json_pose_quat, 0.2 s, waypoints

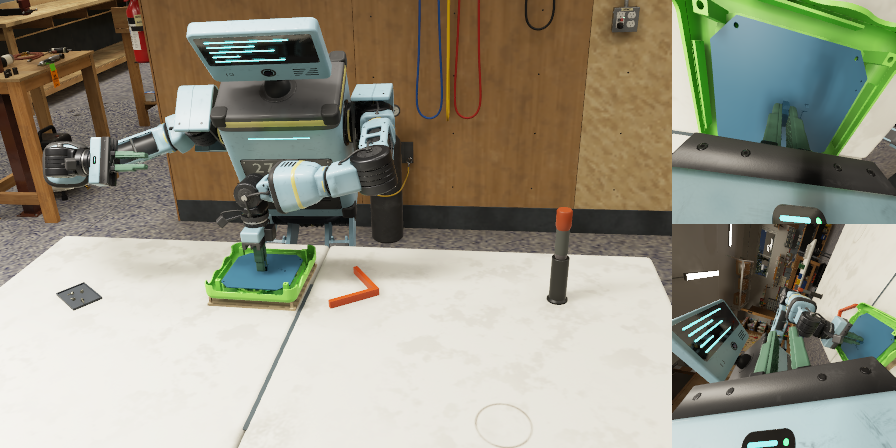R 448 -263 367, 0 100 0, 50 1 -87, 16. L 387 -23 59, -2 0 -100, -100 6 2, 8. Base. Camera 1838 442 868, -89 -16 -42, -15 99 -7
{"right": {"position": [0.448, -0.263, 0.367], "rotation": [0.685, -0.681, -0.184, -0.183], "gripper": 0.016}, "left": {"position": [0.387, -0.023, 0.059], "rotation": [0.006, 0.684, -0.729, -0.008], "gripper": 0.008}, "base": [0.000, 0.000, 0.000]}

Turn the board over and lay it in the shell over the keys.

{"right": {"rotation": [0.683, -0.683, -0.185, -0.183]}, "left": {"rotation": [0.007, 0.684, -0.729, -0.009], "gripper": 0.020}}
